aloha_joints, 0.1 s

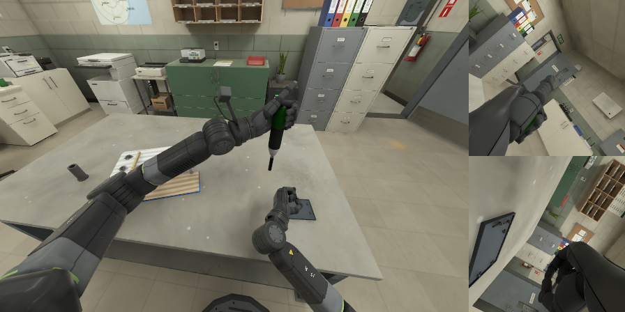R joints 16 13 -48 113 -58 -86 -15, 462 -179 882, 41 -89 -21, 91 42 0, 0, tips 18 42 106, 19 55 107, 6 44 68, -10 41 61, -21 40 55. L joints 68 25 -57 105 56 -18 101, 479 -116 1203, -21 -98 8, -97 20 -12, 0, tips 65 -95 80, 22 -42 77, 5 -39 77, -11 -36 75, -29 -44 76. Torso joints 278. Base. Head 7 38. Camera 104 11 1377, 75 10 -65, 13 -99 -1
[1.180, 0.431, -0.992, 1.840, 0.986, -0.321, 1.758, 0.00, 0.065, -0.095, 0.080, 0.022, -0.042, 0.077, 0.005, -0.039, 0.077, -0.011, -0.036, 0.075, -0.029, -0.044, 0.076, 0.284, 0.231, -0.838, 1.977, -1.010, -1.496, -0.267, 0.00, 0.018, 0.042, 0.106, 0.019, 0.055, 0.107, 0.006, 0.044, 0.068, -0.010, 0.041, 0.061, -0.021, 0.040, 0.055, 0.278, 0.000, 0.000, 0.000, 0.129, 0.659]

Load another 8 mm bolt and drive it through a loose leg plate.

[1.176, 0.404, -0.989, 1.836, 0.961, -0.340, 1.763, 0.01, 0.064, -0.096, 0.080, 0.022, -0.042, 0.073, 0.005, -0.041, 0.071, -0.011, -0.036, 0.071, -0.029, -0.043, 0.074, 0.284, 0.231, -0.838, 1.977, -1.010, -1.496, -0.267, 0.00, 0.019, 0.042, 0.105, 0.019, 0.053, 0.106, 0.006, 0.044, 0.068, -0.010, 0.041, 0.061, -0.021, 0.040, 0.056, 0.278, 0.000, 0.000, 0.000, 0.129, 0.659]
